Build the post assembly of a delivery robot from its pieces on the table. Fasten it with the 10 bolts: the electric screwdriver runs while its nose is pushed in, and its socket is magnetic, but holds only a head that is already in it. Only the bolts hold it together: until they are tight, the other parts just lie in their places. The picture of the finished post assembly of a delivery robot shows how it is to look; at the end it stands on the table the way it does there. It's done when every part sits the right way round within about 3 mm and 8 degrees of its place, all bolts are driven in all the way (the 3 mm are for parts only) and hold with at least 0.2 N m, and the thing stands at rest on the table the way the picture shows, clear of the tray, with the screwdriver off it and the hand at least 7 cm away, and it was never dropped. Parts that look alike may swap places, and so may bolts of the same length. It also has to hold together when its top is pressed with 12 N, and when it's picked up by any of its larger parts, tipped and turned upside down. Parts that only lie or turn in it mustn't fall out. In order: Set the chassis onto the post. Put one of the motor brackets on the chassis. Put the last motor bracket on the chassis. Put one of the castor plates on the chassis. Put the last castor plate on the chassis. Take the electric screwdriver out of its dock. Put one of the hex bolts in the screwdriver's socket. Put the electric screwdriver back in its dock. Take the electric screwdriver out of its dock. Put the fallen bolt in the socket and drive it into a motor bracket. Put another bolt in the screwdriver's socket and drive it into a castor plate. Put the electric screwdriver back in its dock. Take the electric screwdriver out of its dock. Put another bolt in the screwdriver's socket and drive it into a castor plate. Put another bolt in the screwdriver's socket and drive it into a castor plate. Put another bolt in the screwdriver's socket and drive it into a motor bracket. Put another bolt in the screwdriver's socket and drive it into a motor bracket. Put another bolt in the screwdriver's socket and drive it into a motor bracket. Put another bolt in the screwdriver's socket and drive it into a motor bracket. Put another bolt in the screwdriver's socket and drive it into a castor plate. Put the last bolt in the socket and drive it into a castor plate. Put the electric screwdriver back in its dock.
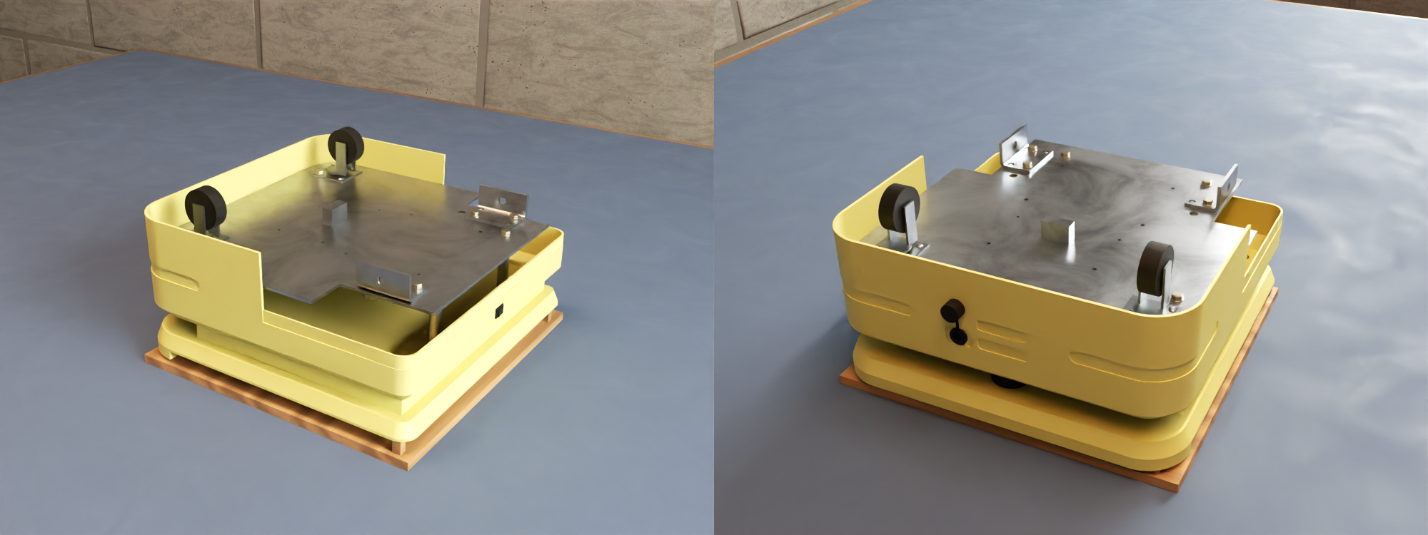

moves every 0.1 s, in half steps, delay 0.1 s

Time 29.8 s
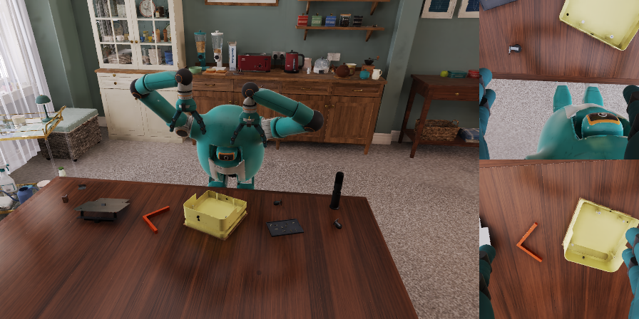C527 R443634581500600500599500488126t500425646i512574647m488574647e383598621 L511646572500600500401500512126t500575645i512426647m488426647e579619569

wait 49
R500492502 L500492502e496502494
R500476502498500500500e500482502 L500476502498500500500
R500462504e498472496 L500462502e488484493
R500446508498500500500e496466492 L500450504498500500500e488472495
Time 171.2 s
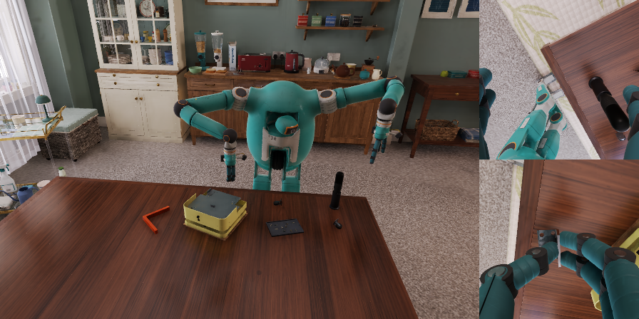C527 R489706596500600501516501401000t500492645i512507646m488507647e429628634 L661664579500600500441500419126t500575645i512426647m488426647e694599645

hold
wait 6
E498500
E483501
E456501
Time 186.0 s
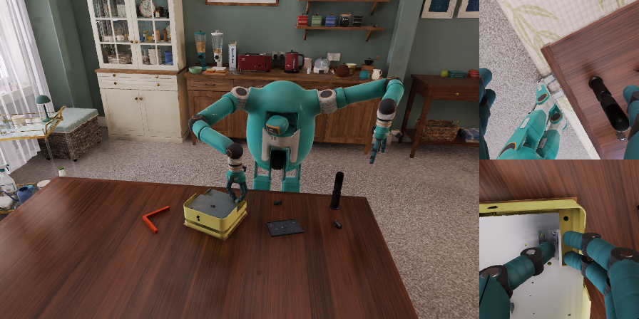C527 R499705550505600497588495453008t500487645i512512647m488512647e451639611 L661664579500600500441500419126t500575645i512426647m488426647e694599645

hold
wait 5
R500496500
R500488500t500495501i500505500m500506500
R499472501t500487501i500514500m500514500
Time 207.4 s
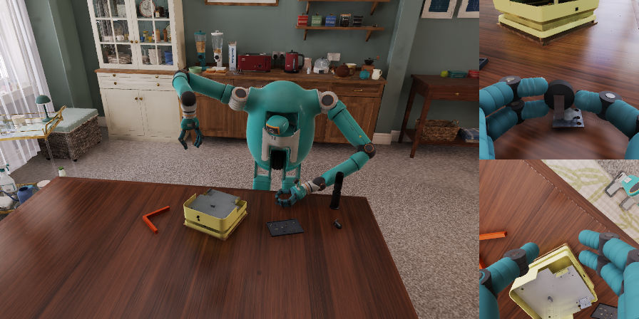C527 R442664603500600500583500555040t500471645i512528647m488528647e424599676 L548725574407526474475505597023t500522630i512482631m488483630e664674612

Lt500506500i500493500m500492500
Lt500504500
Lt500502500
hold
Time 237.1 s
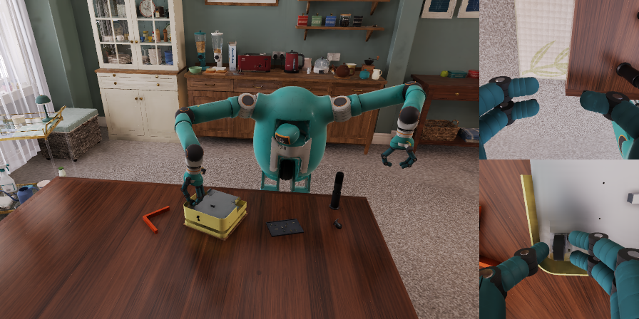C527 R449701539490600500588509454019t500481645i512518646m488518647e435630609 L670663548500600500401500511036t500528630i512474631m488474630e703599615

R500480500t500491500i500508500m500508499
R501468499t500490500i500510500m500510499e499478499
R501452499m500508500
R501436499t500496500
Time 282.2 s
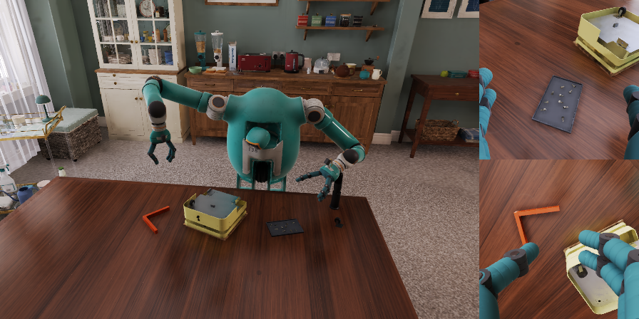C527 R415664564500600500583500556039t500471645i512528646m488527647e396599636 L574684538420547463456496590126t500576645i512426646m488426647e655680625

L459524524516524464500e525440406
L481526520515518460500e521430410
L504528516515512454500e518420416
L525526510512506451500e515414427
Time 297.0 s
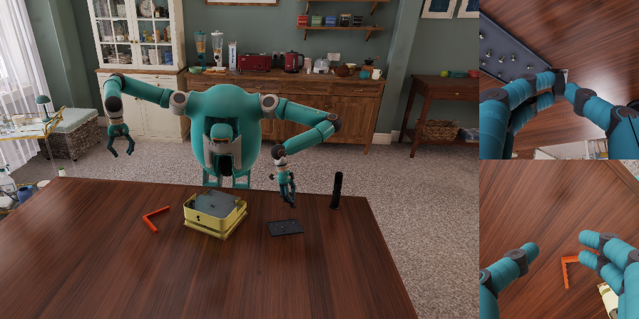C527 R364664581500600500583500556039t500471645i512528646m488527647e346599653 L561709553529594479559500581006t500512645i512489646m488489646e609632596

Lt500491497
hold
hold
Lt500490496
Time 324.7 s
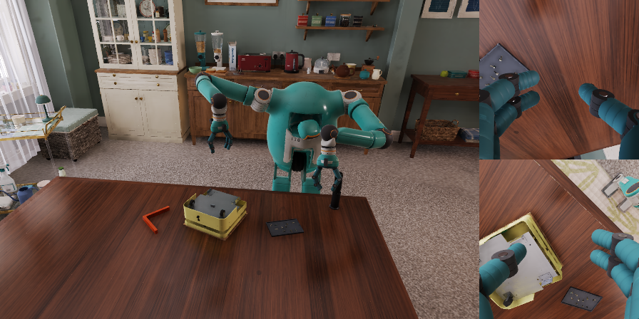C527 R480664596500600500578500563070t500456646i512543647m488542647e454601666 L596682538501596474587486453039t500529645i512472647m488472646e664643578

R594506476500468500500 L566488525507506499500e568472515
R594506476500466500500 L569486526505506498500
R594506476500468500500 L571488527505506498500
R596506477500468500500 L570488529507506499500
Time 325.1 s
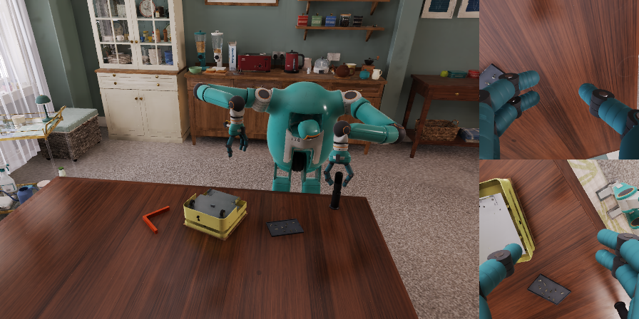C527 R500666591500600500561500580075t500453646i512546647m488546647e453611649 L610680544501597477585488449039t500529645i512472647m488472646e679638581

R596508477500468500500 L567486527507506499500
R596508481501468498500 L565486527507506499500
R594508485501468498500e547522414 L567486527507506499500e561478536
R596506486500468500500 L568486528505506498500
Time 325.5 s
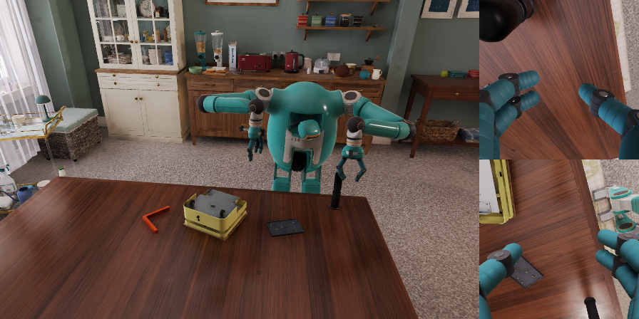C527 R522667586500600500539500592075t500453646i512546647m488546647e461620628 L625677550500598482583489445039t500529645i512472647m488472646e693636588

R598504487500468500500 L567486526504506500500
R598508487500468500500 L568488524506506501500
R597512488498468499500 L569488522507506499500
R594510485498468499500e576502437 L569488522505506498500
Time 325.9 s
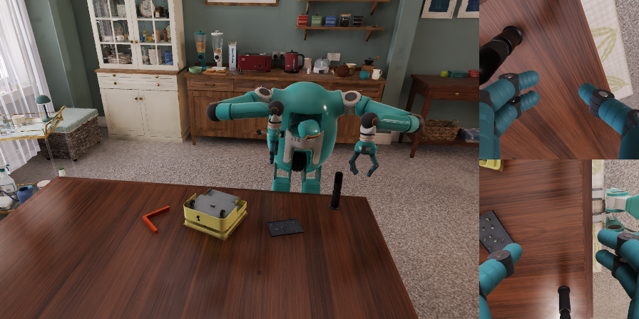C527 R543669583499600501515500599075t500453646i512546647m488546647e475624609 L640674556500599485580491441039t500529645i512472647m488472646e706631597

R593508482501468498500e577482445 L566488523504506500500
R595506479501468498500 L566486525506504501500
R596506477498468499500 L565486527507504499500
R595508479498468499500 L564486524505506498500
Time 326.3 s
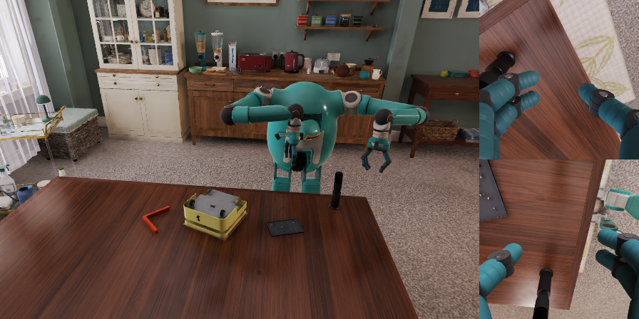C527 R564671579500600501491499600075t500453646i512546647m488546647e493623596 L655671561500599490577494437039t500529645i512472647m488472646e716625609

R596506481500468500500 L564486524504506500500
R596506481500468500500 L567486526506506501500
R594506481499468497500 L570486525507506499500
R597506480499468497500 L568486524504506500500
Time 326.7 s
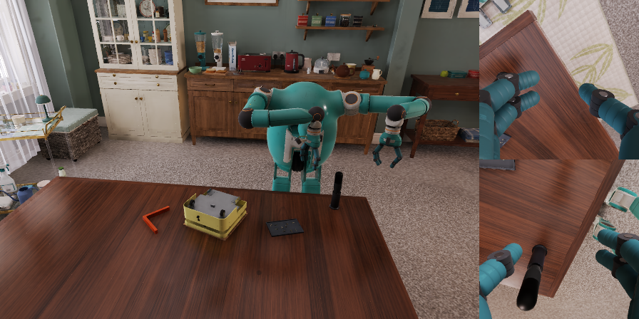C527 R586672575499600501466499594075t500453646i512546647m488546647e513624588 L670668567500600494574496433039t500529645i512472647m488472646e723617623

R596508481498468499500 L566488525504506500500
R596510481498468499500 L566488525504506500500
R594510481498468499500 L562490523504506500500
R574508487498476499500 L547492517504504500500
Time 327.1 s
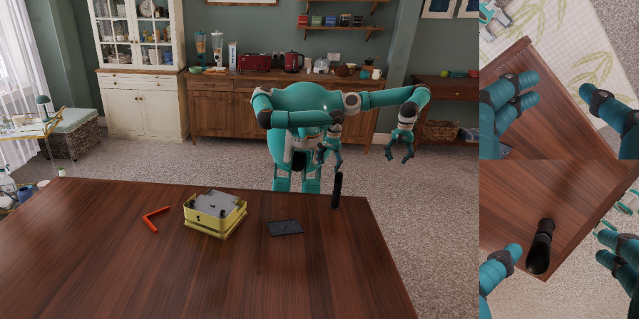C527 R607674570499600501444499583075t500453646i512546647m488546647e535623586 L684665573500600497571498430039t500529645i512472647m488472646e726604637

R549504493498484499500 L530494511
R524502495499492497500 L513498506
R508500497 L504498502
L500500500
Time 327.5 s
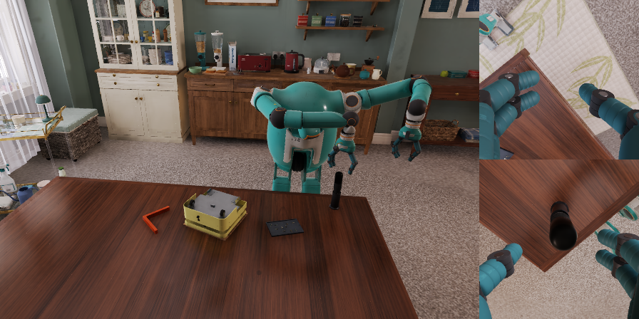C527 R619675568499600500433500575075t500453646i512546647m488546647e547623588 L692664575500600499570500428039t500529645i512472647m488472646e725598643

R500500500500500500500
hold
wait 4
R499506502
R497514503500500496500t500502500i500497500m500498500
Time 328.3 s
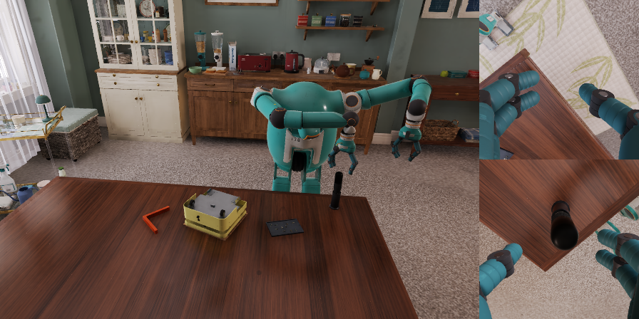C527 R619675568500600500433500575075t500453646i512546647m488546647e547623588 L692664575500600499570499429039t500529645i512472647m488472646e725598643

R496530505501500494500t500505500i500495500m500495500
R496544505501500494500i500495500
R497556503t500504500i500495500m500495500
R499564502t500501500i500499500m500499500
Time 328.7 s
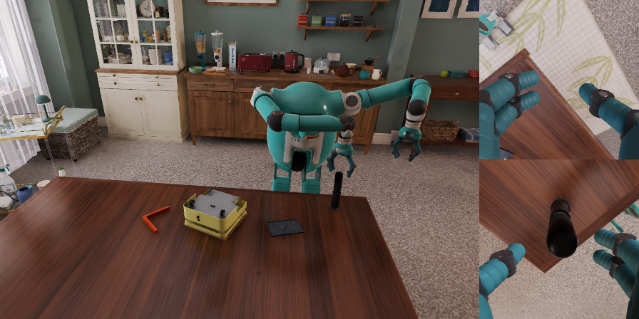C527 R618682569504600500434502575068t500457646i512542647m488542647e544627587 L692664575500600499570500429039t500529645i512472647m488472646e725598643

R504568502t500505500i500496500m500496500
R505568502t500509499i500493500m500494500
R504556502t500511498i500491499m500491499
R502542501t500512498i500489499m500489499
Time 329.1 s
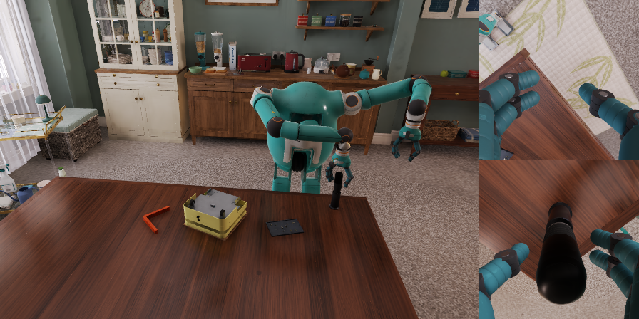C527 R619696569504600500433502575058t500462646i512537647m488538647e544635588 L692664575500600499570499429039t500529645i512472647m488472646e725598643

R501526498t500511498i500490498m500489498
R503516499t500496502i500502501m500501501
Rt500493502m500505501
R500502500
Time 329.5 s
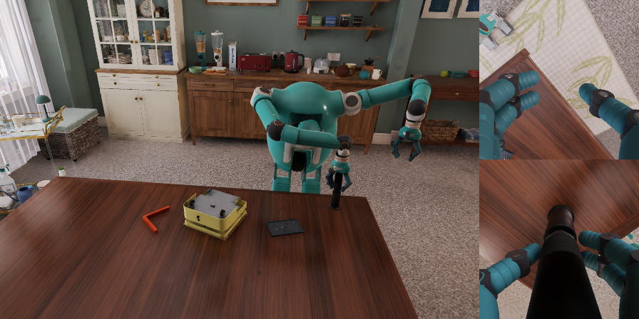C527 R619703569504600500433502575037t500473644i512528645m488528646e545639589 L692664575500600499570499429039t500529645i512472647m488472646e725598643

Rt500497500
hold
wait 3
R500502500
R498506499
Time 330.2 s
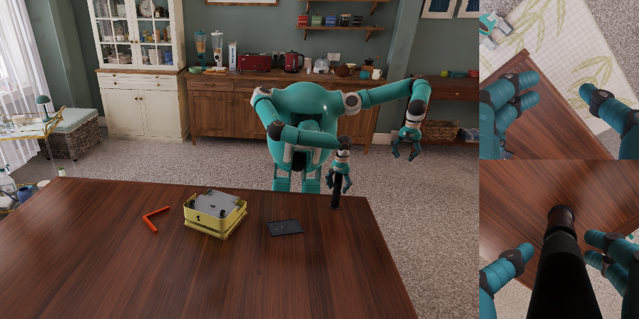C527 R619703569504600500433502575050t500466645i512533647m488533647e545639589 L692664575500600499570500429039t500529645i512472647m488472646e725598643

R498510499
R498512499
R499512502
R499514502
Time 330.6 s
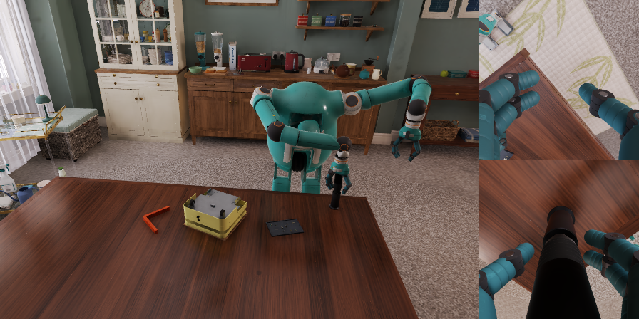C527 R619705569504600500433503575050t500466645i512533647m488533647e545639589 L692664575500600499570499429039t500529645i512472647m488472646e725598643

R499512502
hold
L501500498
hold
R499510502t500505500i500495500m500495500
hold
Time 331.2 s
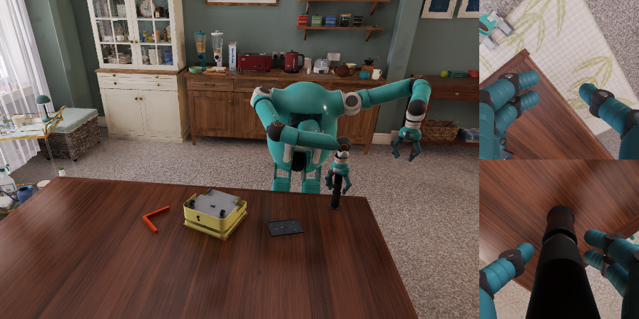C527 R619705569504600500433503575050t500466645i512533647m488533647e545640589 L692664575500600499570500429039t500529645i512472647m488472646e725598643

Rt500505500i500495500m500495500
Rt500505500i500495500m500495500
Rt500505500i500495500m500495500
Rt500505500i500495500m500495500
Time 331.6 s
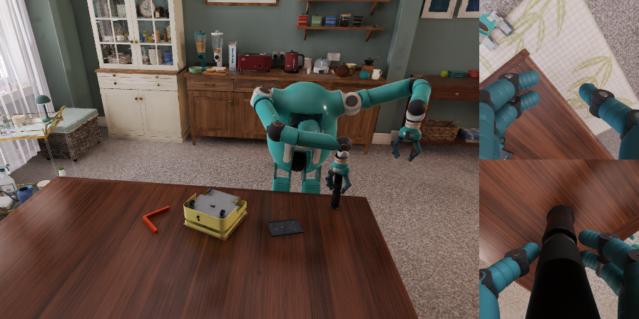C527 R619705569504600500433503575037t500473645i512526647m488526647e545640589 L692664575500600499570500429039t500529645i512472647m488472646e725598643

Rt500505500i500495500m500495500
Rt500505500i500495500m500495500
Rt500499500i500495500m500495500
R497510501t500499500i500499500m500495500
Rt500508497i500495498m500496498
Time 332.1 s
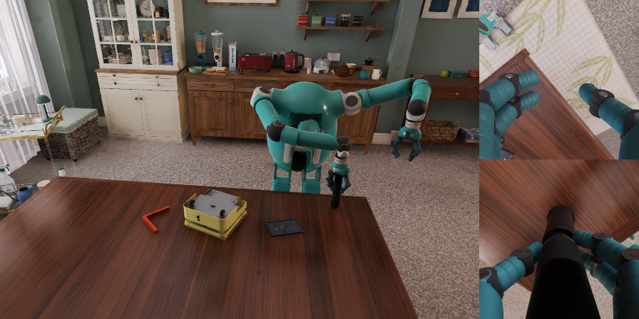C527 R619705569504600500433503575027t500476646i512521647m488521647e545640589 L692664575500600499570499429039t500529645i512472647m488472646e725598643

Rt500522492i500486495m500488495
Rt500532485i500478491m500479491
R499510502t500533484i500476490m500477490
Ri500476490m500476490
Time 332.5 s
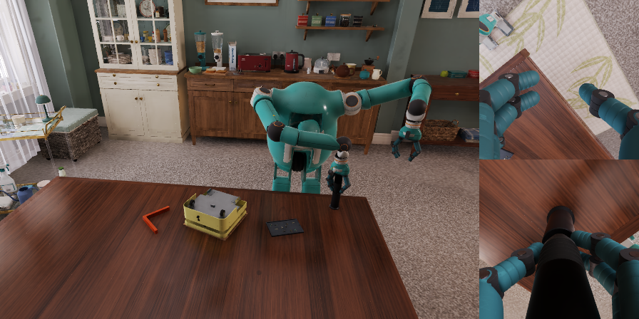C527 R619705569504600500433503575023t500479645i512519646m488519646e545640589 L692664575500600499570500429039t500529645i512472647m488472646e725598643

hold
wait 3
Re499482497
R499506502
R499498502
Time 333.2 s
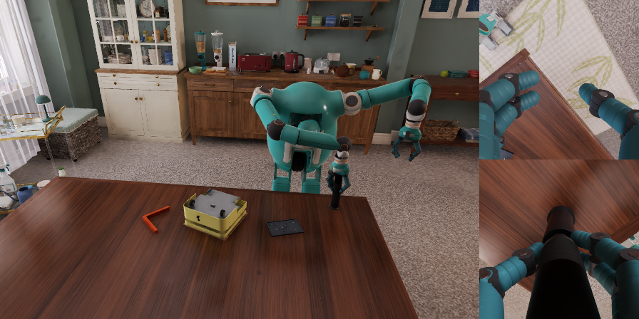C527 R619705569504600500433503575023t500479645i512519646m488519646e545638588 L692664575500600499570499429039t500529645i512472647m488472646e725598643

R497488501
R498472499
R500450500499500497500
R502436501i500476489
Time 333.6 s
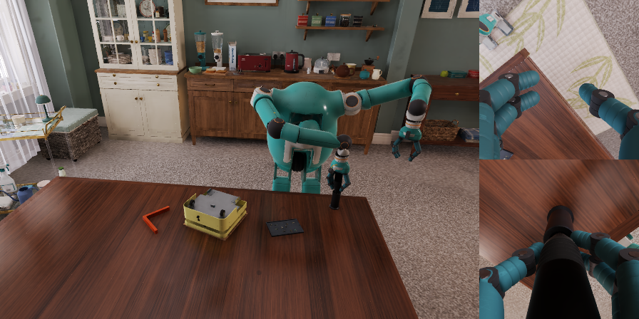C527 R619701569504600500433503575023t500479645i512519646m488519646e544635588 L692664575500600499570499429039t500529645i512472647m488472646e724598643

R499432502
R500428500
R498432499
R498438499
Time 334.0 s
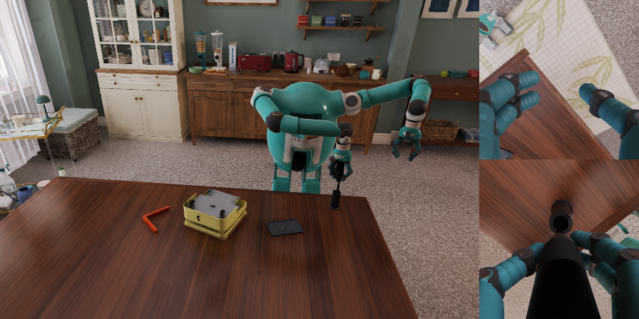C527 R619686569505600499434504575023t500479645i512519646m488519646e543627587 L692664575500600499570499429039t500529645i512472647m488472646e725598643

R500454500
R500472500
R502488501
Rm500476489
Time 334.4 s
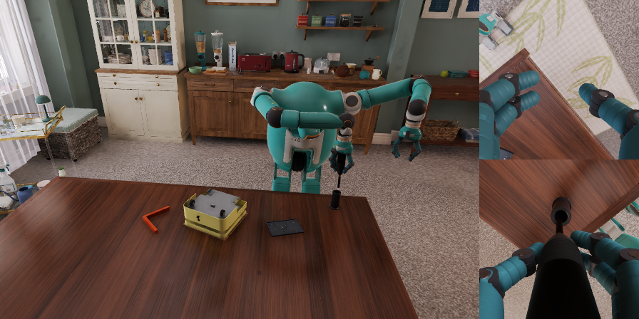C527 R619677569505600500433503575023t500479645i512519646m488519646e543622587 L692664575500600499570499429039t500529645i512472647m488472646e725598643

hold
hold
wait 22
R500494500
R500482500
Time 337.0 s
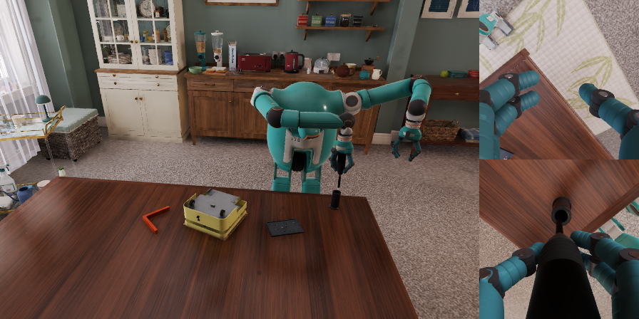C527 R619677569505600500433503575023t500479645i512519646m488519646e543621587 L692664575500600499570500429039t500529645i512472647m488472646e725598643

R500470500
R499468502
R499474502
hold
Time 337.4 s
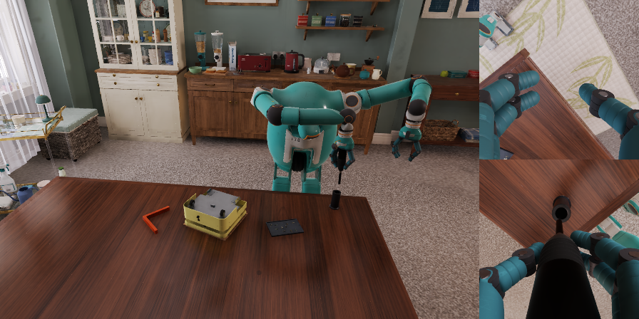C527 R619672569505600500433503575023t500479645i512519646m488519646e543619587 L692664575500600499570499429039t500529645i512472647m488472646e725598643

hold
hold
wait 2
B501495500
B502487500
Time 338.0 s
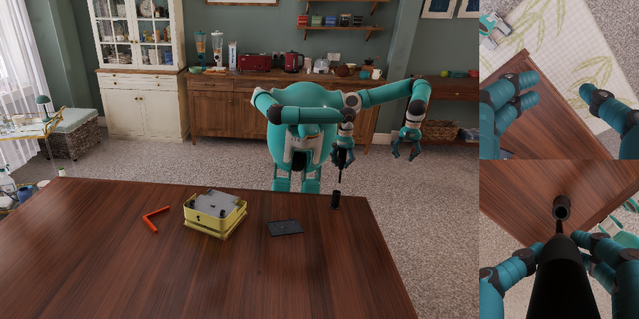C527 R619671569505600500433503575023t500479645i512519646m488519646e543618587 L692664575500600499570500429039t500529645i512472647m488472646e725598643

B502479500
R494496499500500500500 B503474500
B504472500
B504473500
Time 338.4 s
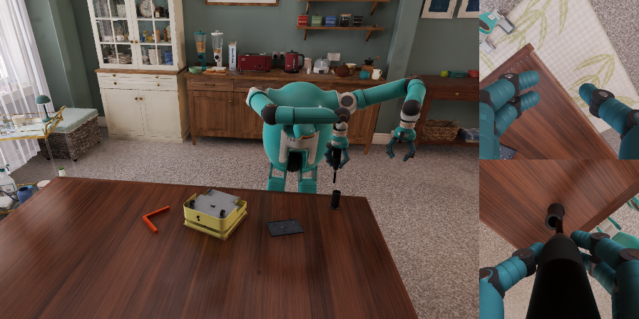C527 R609671569505600500433503575023t500479645i512519646m488519646e532618587 L682664575500600499570499429039t500529645i512472647m488472646e713598643

B503477500
B502484500
B501493500
B501497500
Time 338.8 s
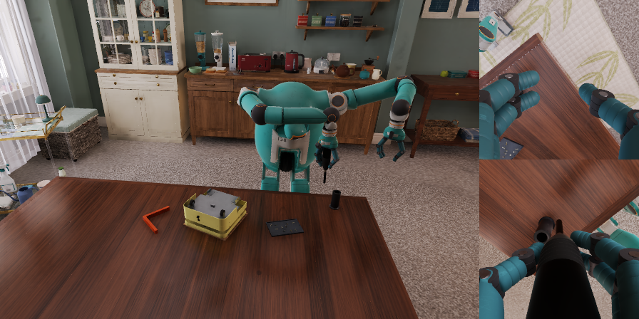C527 R600671569505600500433503575023t500479645i512519646m488519646e525618587 L673664575500600499570499429039t500529645i512472647m488472646e706598642

B503496500
B506490500
B509484500
B512480501
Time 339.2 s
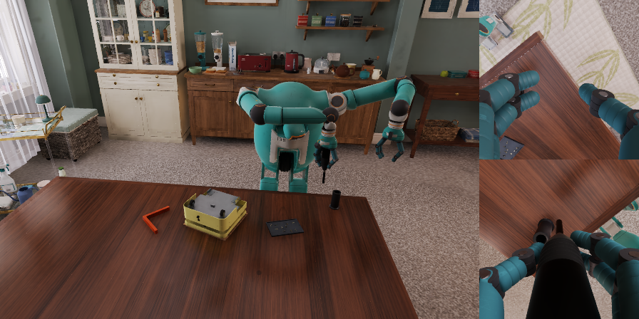C527 R599671568504600500433503574023t500479645i512519646m488519646e523618585 L672664574499600499570500429039t500529645i512472647m488472646e704598641

B515476501
Rm500475489 B517472500
B518470500
B519467500
